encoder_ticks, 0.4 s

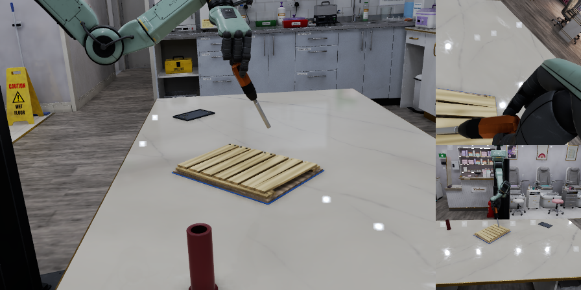R joints -23 31 93 -40 -112 64, 663 117 272, 0 0 -100, 50 -87 0, 12, tips 20 35 148, 21 78 150, 9 54 76, -13 51 68. Torso joints 721. Base. Camera 870 -999 445, -23 92 -32, 97 22 -5
1787,2399,3101,1592,772,2773,12,20,35,148,21,78,150,9,54,76,-13,51,68,721,0,0,2048

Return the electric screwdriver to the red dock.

1788,2399,3103,1592,771,2772,0,22,49,144,23,64,146,9,54,76,-13,52,68,721,0,0,2048
